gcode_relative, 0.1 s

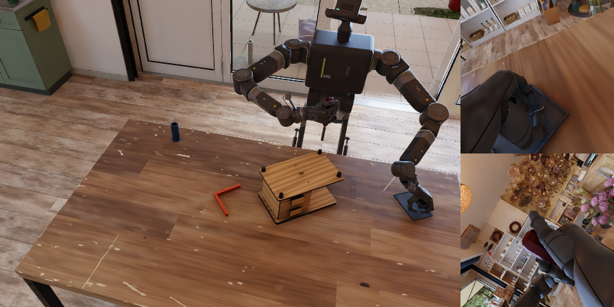R 442 22 1187, -64 72 29, 76 63 11, 0, tips 67 96 77, 21 33 81, 5 28 67, -11 26 62, -27 37 71. L 566 442 766, 27 3 -96, 9 -100 -1, 6, tips 17 -32 107, 18 -62 108, 7 -43 74, -10 -40 66, -21 -39 60. Base. Camera 1743 -56 2065, -70 -20 -69, -27 96 -1

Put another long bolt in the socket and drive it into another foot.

T2 G91 G1 X-0.5 Y0.0 Z-1.0 A0.0 B0.0 C0.0 S5.7
